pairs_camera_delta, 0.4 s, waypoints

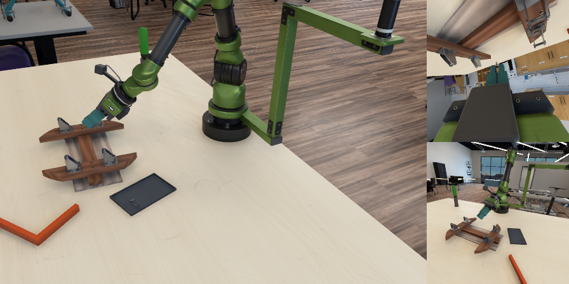R -348 -58 1082, -78 51 35, -5 51 -86, 6. Camera 674, 3 -84 -54

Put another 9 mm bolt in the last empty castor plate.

position x=-59 y=-20 z=+59 rotation rx=+0.1 ry=-1.5 rz=+22.9 grip=-6
